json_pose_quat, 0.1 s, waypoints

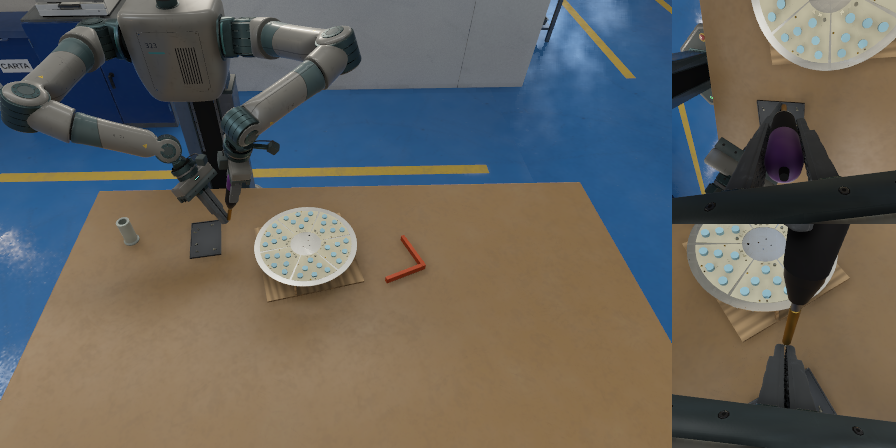R 554 161 112, 25 48 -84, 88 -48 -2, 2. L 589 213 255, -18 -26 -95, 94 24 -25, 35. Base. Camera 1496 468 1109, -67 2 -74, 3 100 0
{"right": {"position": [0.554, 0.161, 0.112], "rotation": [0.149, -0.828, -0.486, -0.237], "gripper": 0.002}, "left": {"position": [0.589, 0.213, 0.255], "rotation": [0.006, 0.594, 0.788, -0.160], "gripper": 0.035}, "base": [0.000, 0.000, 0.000]}

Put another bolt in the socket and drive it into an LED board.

{"right": {"position": [0.556, 0.161, 0.114], "gripper": 0.003}, "left": {"position": [0.590, 0.214, 0.255], "rotation": [0.005, 0.594, 0.788, -0.160], "gripper": 0.000}}
